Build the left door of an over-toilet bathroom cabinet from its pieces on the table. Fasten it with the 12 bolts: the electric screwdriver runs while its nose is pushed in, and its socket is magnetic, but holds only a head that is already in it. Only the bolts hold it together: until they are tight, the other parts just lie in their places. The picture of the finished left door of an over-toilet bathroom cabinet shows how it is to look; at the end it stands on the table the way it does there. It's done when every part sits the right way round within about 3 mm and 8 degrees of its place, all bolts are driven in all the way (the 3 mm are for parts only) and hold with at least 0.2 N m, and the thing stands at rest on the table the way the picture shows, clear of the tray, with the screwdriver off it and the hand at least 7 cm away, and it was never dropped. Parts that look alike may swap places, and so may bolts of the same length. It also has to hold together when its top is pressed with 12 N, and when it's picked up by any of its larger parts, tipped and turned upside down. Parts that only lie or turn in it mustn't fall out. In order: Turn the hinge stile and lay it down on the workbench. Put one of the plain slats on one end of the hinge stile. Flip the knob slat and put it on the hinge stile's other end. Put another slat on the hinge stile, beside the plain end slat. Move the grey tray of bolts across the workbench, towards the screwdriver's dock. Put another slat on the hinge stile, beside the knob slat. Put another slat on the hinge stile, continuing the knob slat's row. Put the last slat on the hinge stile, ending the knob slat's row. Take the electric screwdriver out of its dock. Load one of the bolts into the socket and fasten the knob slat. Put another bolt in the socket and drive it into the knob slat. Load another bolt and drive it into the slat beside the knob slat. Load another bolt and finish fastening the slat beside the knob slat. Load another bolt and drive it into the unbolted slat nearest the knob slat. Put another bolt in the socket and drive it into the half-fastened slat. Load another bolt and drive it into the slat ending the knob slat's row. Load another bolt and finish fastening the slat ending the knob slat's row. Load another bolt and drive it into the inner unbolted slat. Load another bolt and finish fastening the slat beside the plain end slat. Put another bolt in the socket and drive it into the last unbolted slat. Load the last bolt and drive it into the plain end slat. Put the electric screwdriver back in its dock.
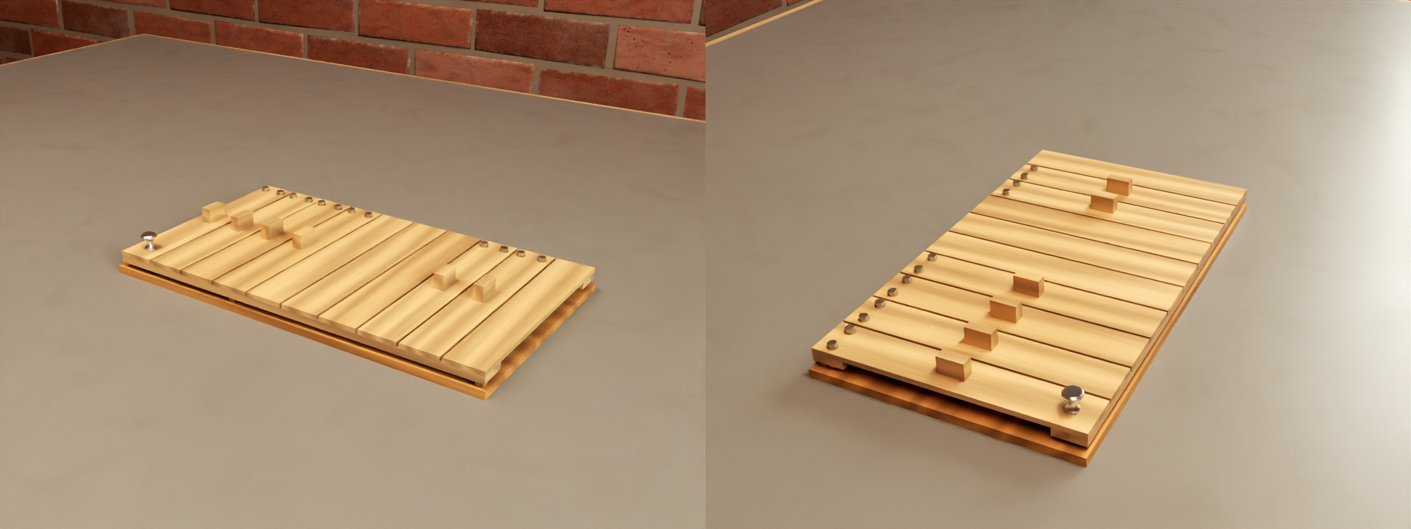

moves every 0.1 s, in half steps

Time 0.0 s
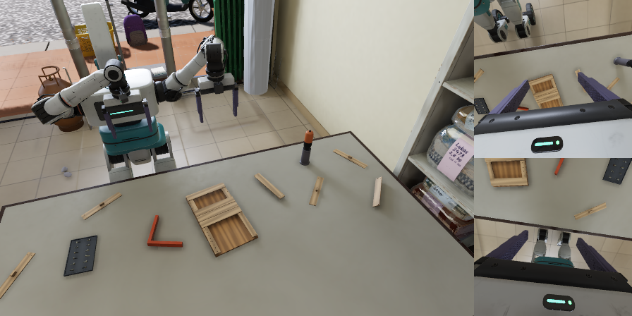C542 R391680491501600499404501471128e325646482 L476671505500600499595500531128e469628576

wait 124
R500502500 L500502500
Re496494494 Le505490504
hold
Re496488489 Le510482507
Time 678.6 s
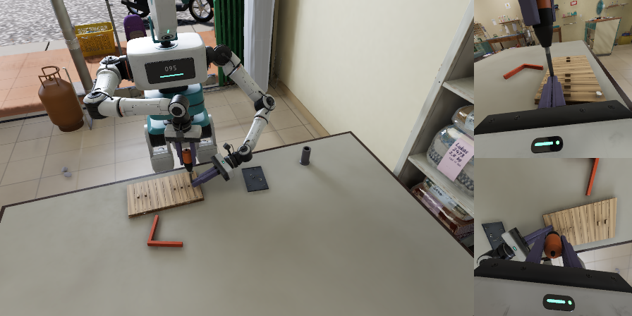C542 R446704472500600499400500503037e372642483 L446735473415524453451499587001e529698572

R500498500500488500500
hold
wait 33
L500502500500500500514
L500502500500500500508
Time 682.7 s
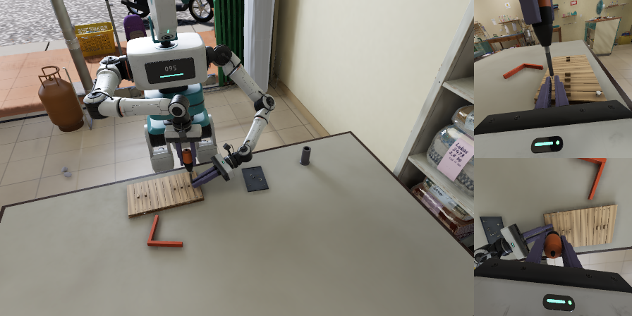C542 R446704472500600500400500498037e372642483 L446735473415525453451499587009e528698572

hold
L500498500
L502498501
L505498504
L512498507504498500500
R499496497500498500500 L523498511511496500500
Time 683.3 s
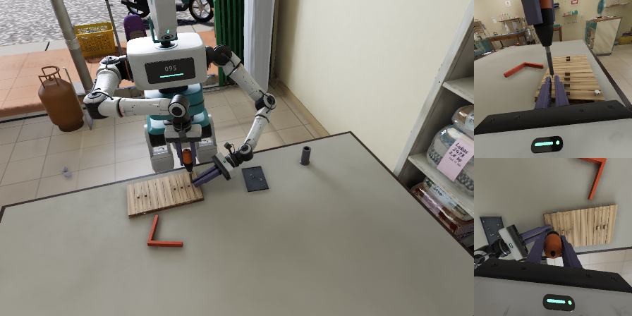C542 R446704472500600500400500498037e372642483 L448735474416526452450497587009e530697573

R496500488500492500500 L535496514523494503500
R493508474500482500500 L550496516539488505500
R491518462500474500500 L556498516555482507500
R492522456500470500500 L561500514571474507500
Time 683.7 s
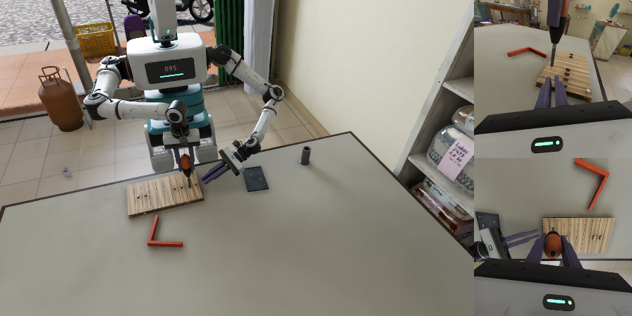C542 R444707466500600500402500483037e371643483 L459734478420539454442467574009e538687575

R494524461498472499500 L566500513579468508500
R497522475498482499500 L568500514581460508500
R499514487498492499500 L565500515579456506500
R500506496 L561498514576452504500
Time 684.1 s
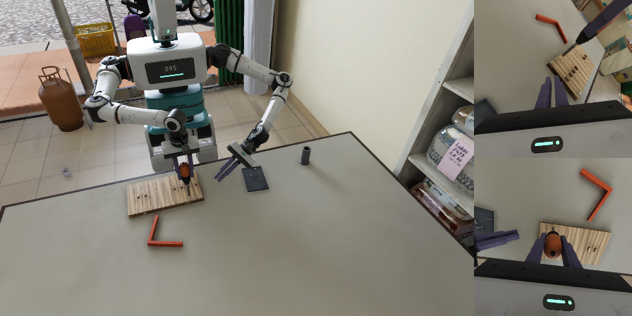C542 R444711461501600499404501471037e372645483 L474734480431561461429434522009e547669572

R500502500 L560500511573448501500
L560502507571444500500
L561500505567440499500
L561500505564436497500e501454475
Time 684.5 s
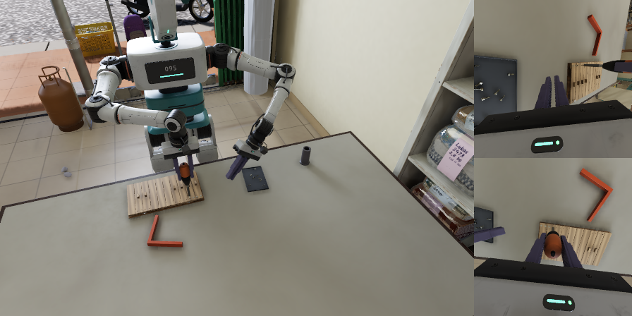C542 R444712461501600499404501471037e372645483 L487734482446579471434439457009e549658569

L561500503559432493500
R500498500 L562500501556430490500
L562502501552428488500
L563506499546424486500
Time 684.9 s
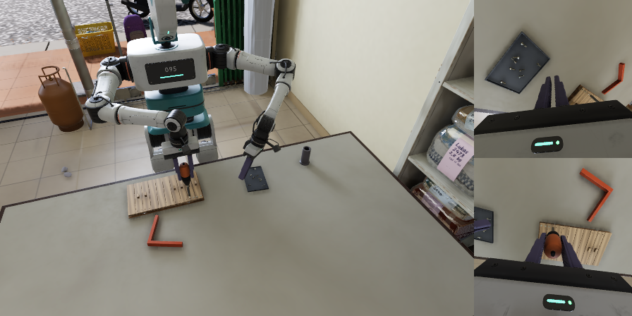C542 R444712461501600499404501471037e372646483 L501735482466592482468470410009e548650563

L563508499543422485500
L564508497537424483500
L561510498531432482500
L554516500523444485500
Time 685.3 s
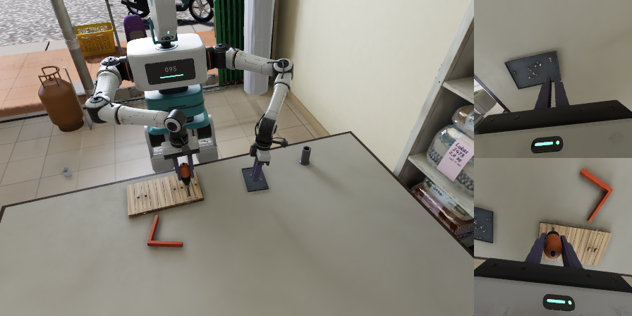C542 R444712461501600499404501471037e372646483 L515737482484599494519497402009e545646555

L545518501515460489500
L533520503507478492500
L518518503501492496500
L508512501
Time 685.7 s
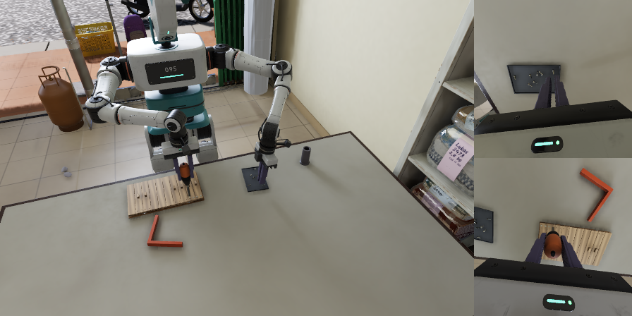C542 R444712461501600499404501471037e372646483 L521741482489599497534501406009e544647553

L502506501
hold
hold
hold
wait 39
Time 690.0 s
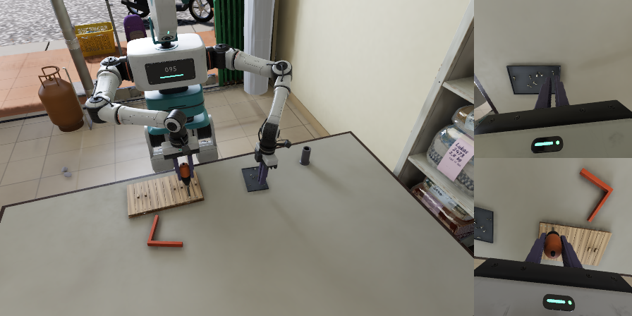C542 R444712461501600499404501471037e372646483 L521741482489599496533500406009e544647553

L500502500499500504500
R500502500 L500506500498500510500e503502508
R502506501 L500512500494500519500
R502508501502500501500 L498516499490500526500
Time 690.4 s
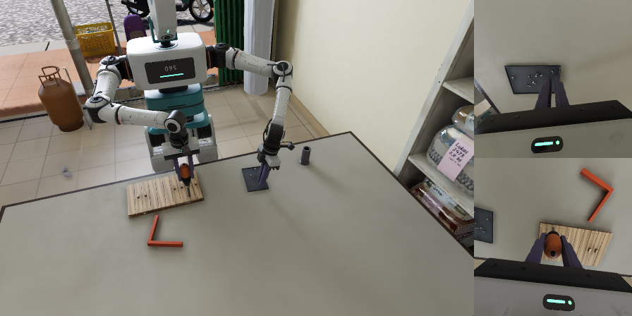C542 R444713461501600499404501471037e372646483 L521743482481598494533501406009e545649555

R499508502 L500518500491500522500
R500504500 L501516498495500513500
R498504499 L500512500498500506500
L499510502
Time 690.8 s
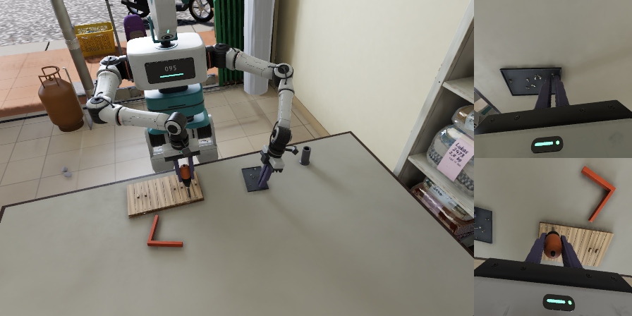C542 R444714461501600500404501471037e372647483 L521746482470595490533501406009e546653558

R500504500 L500506500
R500504500
hold
L500500500500500500503
